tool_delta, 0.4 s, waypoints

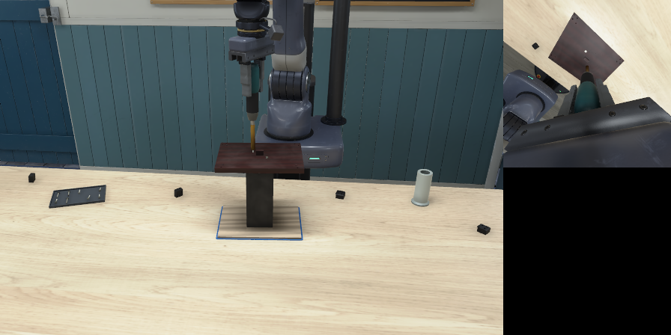R 0 298 1047, 1 100 0, -59 1 -80, 35. Base. Camera 649, 0 43 90, 100 1 0

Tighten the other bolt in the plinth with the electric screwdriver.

R500499504499500500465 B500500500
